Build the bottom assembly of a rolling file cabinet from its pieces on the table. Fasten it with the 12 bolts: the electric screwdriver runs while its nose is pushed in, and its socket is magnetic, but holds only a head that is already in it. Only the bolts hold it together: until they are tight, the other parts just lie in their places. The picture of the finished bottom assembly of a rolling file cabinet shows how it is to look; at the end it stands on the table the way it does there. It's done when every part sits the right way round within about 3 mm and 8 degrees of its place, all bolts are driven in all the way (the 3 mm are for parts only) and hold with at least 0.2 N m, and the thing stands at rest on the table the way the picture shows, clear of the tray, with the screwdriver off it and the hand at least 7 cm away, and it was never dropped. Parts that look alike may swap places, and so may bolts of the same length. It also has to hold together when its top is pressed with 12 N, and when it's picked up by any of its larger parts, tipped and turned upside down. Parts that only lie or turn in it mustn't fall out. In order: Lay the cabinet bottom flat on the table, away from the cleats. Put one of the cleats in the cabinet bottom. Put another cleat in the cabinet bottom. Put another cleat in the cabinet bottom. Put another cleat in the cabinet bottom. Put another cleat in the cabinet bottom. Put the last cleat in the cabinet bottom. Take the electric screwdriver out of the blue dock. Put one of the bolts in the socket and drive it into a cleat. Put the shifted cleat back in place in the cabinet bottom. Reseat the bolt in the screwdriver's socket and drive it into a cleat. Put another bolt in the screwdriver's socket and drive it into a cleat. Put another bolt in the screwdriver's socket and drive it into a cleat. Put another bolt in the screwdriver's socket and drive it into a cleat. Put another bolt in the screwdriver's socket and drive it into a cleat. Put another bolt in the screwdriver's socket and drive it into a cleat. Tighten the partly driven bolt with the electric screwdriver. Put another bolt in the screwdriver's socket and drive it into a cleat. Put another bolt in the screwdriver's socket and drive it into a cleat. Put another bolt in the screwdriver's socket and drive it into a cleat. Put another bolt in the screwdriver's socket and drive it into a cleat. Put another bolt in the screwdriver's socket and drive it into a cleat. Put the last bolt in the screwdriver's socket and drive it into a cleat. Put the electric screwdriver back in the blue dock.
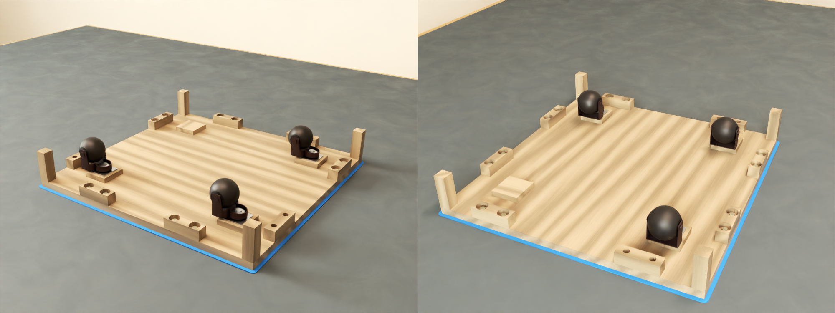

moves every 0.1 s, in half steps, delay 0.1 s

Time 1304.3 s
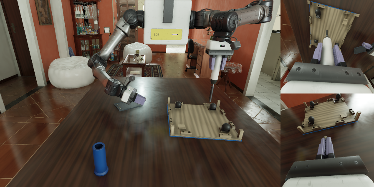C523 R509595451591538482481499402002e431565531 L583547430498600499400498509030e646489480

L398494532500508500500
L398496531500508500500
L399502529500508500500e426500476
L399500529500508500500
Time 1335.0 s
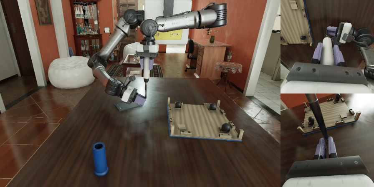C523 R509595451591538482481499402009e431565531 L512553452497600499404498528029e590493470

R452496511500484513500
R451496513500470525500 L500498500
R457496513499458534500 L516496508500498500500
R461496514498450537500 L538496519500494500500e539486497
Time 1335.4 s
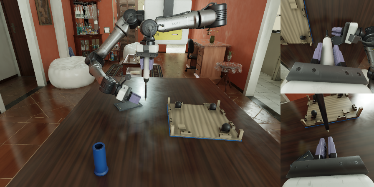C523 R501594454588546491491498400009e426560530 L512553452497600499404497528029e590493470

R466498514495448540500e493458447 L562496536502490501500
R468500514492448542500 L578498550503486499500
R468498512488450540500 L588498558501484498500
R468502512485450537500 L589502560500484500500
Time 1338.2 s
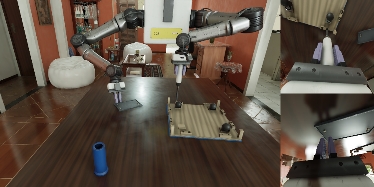C523 R471609475518589458593498536009e405533537 L559569482498600499400498500029e636497475

hold
hold
hold
hold
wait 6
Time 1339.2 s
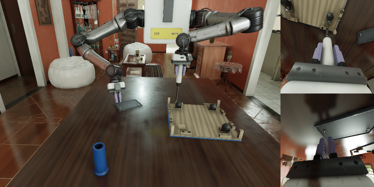C523 R471609475518589458593498535009e405533537 L559569482498600499400498500029e636497475

hold
hold
hold
hold
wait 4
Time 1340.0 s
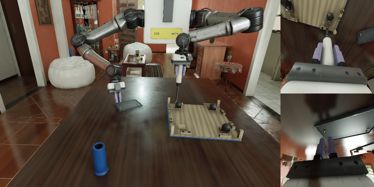C523 R471609475518589458593498535009e405533537 L559569482498600499400498500029e636497475

hold
hold
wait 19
R500502500
R496510505500498500500 L501506498
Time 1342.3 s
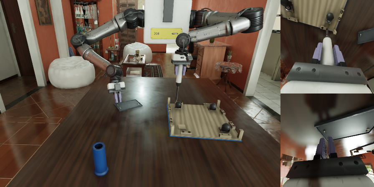C523 R471609475518589458593498535009e405533537 L559569482498600499400498500029e636497475

R494518513500494500500 L501512498
R494520513 L501510498
R498516506
R506510502
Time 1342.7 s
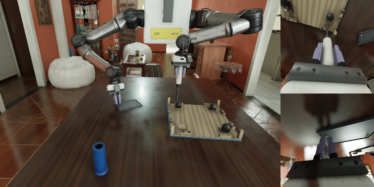C523 R470612477519589458593498538009e405534538 L559570482498600499400498500029e636499475

R510506501
R509502503
R513502505
R509500499
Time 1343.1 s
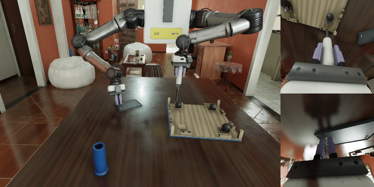C523 R472613477519589458593498538009e406535538 L559570481498600499400498500029e636499475

R503498492
R498498489
R499500491
R502504494
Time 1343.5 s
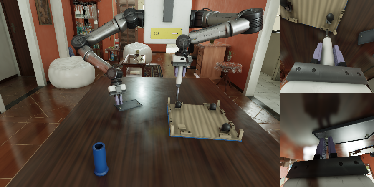C523 R472613476519589458593498538009e406536537 L559570481498600499400498500029e636499475

R501506496
R501506498
hold
R500502500500498500491
hold
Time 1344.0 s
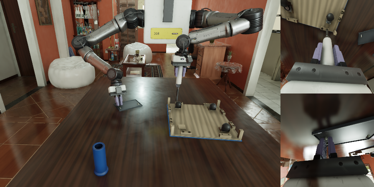C523 R473614475519589458593498538009e407536537 L559570481498600499400498500029e636499475

R500502500500500500500
hold
hold
hold
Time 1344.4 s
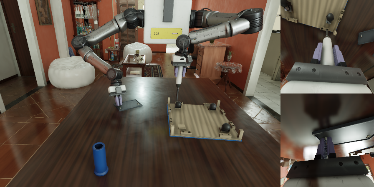C523 R472614475519589458592498538006e407536537 L559570481498600499400498500029e636499475

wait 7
L502498501
hold
L504498501
L502500501
L502502501
hold
L500502500
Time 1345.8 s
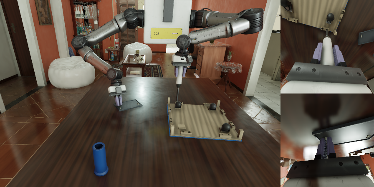C523 R472614475519589458592499538006e407536537 L559571481498600499400498500029e636499475

hold
L502502501
hold
L503502499
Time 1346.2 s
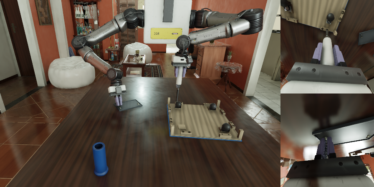C523 R472614475519589458592498538006e407536537 L559571481498600499400498500029e636499475

hold
hold
hold
hold
hold
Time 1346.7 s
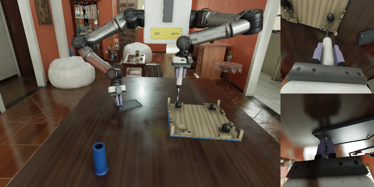C523 R472614475519589458592498538006e407536537 L560572481498600499400498500029e636499475

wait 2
R502496501
R502484501 L500500500
R501474498 L498502499
R501470498
R501476498 L498502499
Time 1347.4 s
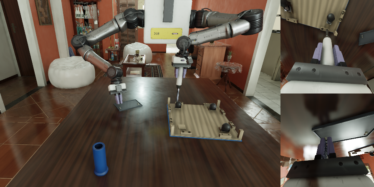C523 R473610475519589458592498538006e406535537 L560572481498600499400498500029e636500475

R500488500 L500502500
L499502502
hold
hold
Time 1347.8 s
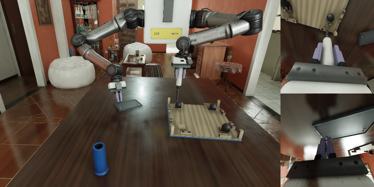C523 R473608475519589458592498538006e405533537 L559573481498600499400498500029e636500475

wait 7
L501498498
hold
hold
hold
hold
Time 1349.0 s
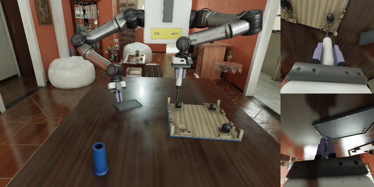C523 R473608475519589458592498538006e405533537 L559573481498600499400498500029e636500475

hold
hold
hold
hold
hold
L500500500
hold
L500498500
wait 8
L499500502
hold
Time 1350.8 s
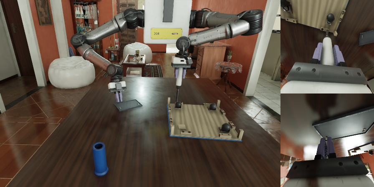C523 R473608475519589458592498538006e405533537 L559573481498600499400498500029e636500475

hold
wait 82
L498500499
L498502499
L500506500
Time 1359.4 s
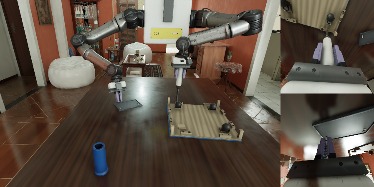C523 R473608475519589458592498538006e405533537 L559573481498600499400498500029e635500475

L500508500
L500510500
L500510500
hold
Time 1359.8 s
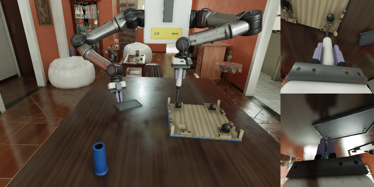C523 R473608475519589458592498538006e405533537 L559573481498600499400498500029e635501475

hold
L502506501
hold
L500506500
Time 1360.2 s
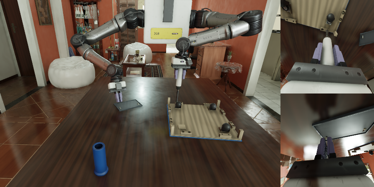C523 R473608475519589458592498538006e405533537 L559574481498600499400498500029e635501475

hold
hold
L500508500
hold
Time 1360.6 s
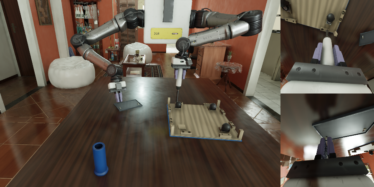C523 R473608475519589458592498538006e405533537 L559574481498600499400498500029e635501475

hold
hold
hold
L499506502
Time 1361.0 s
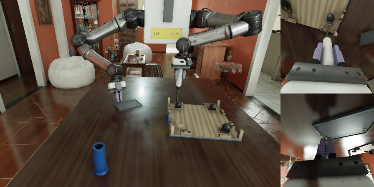C523 R473608475519589458592498538006e405533537 L559574481498600499400498500029e635501475

hold
hold
hold
hold
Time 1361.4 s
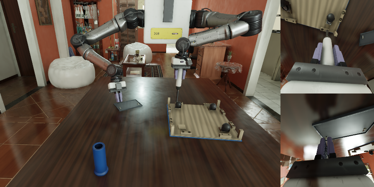C523 R473608475519589458592498538006e405533537 L559574481498600499400498500029e635501475

L498506499
hold
hold
hold
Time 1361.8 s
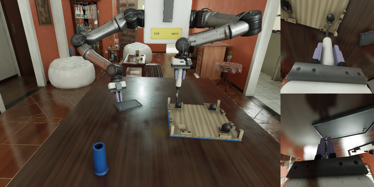C523 R473608475519589458592498538006e405533537 L559574481498600499400498500029e635501475

hold
hold
hold
hold
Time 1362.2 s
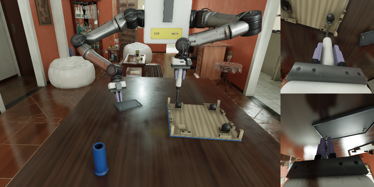C523 R473608475519589458592498538006e405533537 L559574481498600499400498500029e635501475

hold
hold
hold
hold
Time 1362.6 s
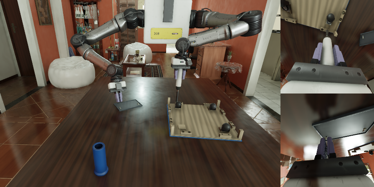C523 R473608475519589458592498538006e405533537 L559574481498600499400498500029e635501475

hold
hold
hold
hold
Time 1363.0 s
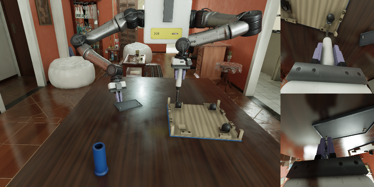C523 R473608475519589458592498538006e405533537 L559574481498600499400498500029e635501475

hold
hold
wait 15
R511500504
R528504505 L500506500
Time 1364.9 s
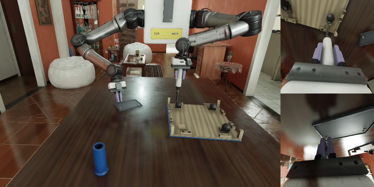C523 R473608475519589458592498538006e405533537 L559574481498600499400498500029e635501475

R542508508
R547510510 L500506500
R544510513
R537512510
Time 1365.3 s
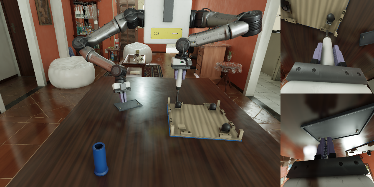C523 R480609477519589458592498538006e408538535 L559574481498600499400498500029e635501475

R523514506 L500506500
R511516504
R501516503 L500508500
R499512502500500500515
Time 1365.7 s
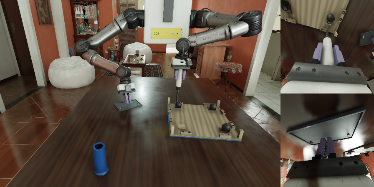C523 R486612478519589458592498538006e411543534 L559574481498600499400498500029e635501475

R500506500500500500505
hold
hold
hold
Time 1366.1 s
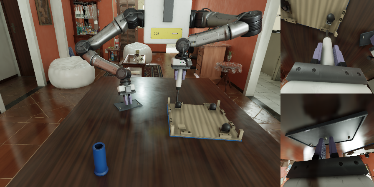C523 R486613478519589458592498538018e412544534 L559575481498600499400498500029e635501475

hold
hold
R500496500
R500488500
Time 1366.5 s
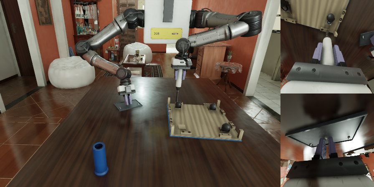C523 R486613478519589458592498538011e412544534 L559575481498600499400498500029e635501475

R498486499504500501500 L500506500
R498492499509500503500
R500496500511500506500 L500508500
R503496499511500506500
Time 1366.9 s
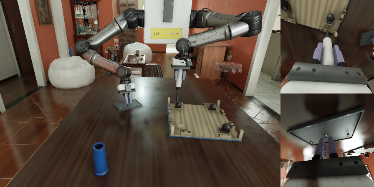C523 R486611478518590461592498538011e412542533 L559575481498600499400498500029e635502475

R503498499511500504500
R501498498513500505500
R501496498513500505500
R502496501511500504500
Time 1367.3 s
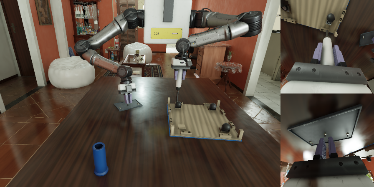C523 R486611478515594468592498538011e413542529 L559575481498600499400498500029e635502475

R500496500511500506500
R500498500511500506500
R501498498509500503500
R500498500
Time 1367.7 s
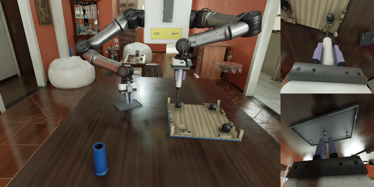C523 R486610478511596476593498538011e415542526 L559575481498600499400498500029e635502475

hold
hold
hold
hold
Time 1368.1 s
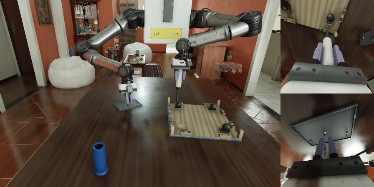C523 R486609477511597478593498538011e415542525 L559575481498600499400498500029e635502475

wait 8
L499500502
L501490503
L501480503
L502472501
L502466501
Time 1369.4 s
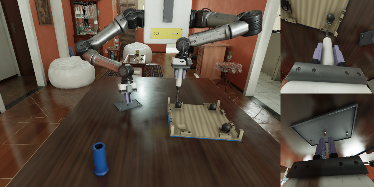C523 R486609478511597478593498538011e415542525 L559573482498600499400498500029e636501475

L502466501
L500474500
hold
hold
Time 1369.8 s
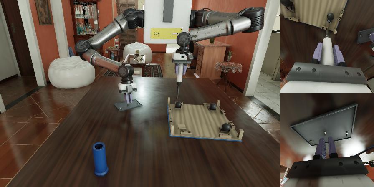C523 R486609478511597478593498538011e415542525 L560567482498600499400498500029e637497475

hold
hold
hold
hold
L500498500
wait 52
R499502497500504500500
R497506497500510500500
R497508497500514500500
